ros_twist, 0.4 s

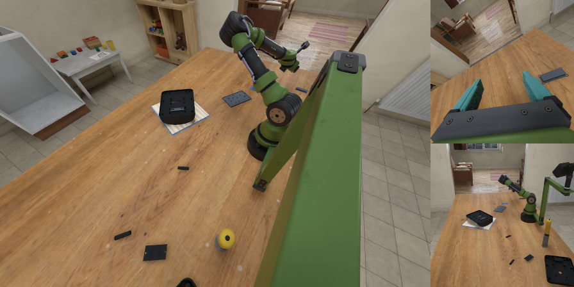R 66 -508 134, -2 -86 -50, -94 18 -28, 86. Camera 16 436 537, 29 -51 -81, -87 -49 0

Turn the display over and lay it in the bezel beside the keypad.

twist: {linear: {x: -0.184, y: -0.024, z: -0.109}, angular: {x: -0.21, y: 0.43, z: 0.08}}
gripper: {position: 0.086}
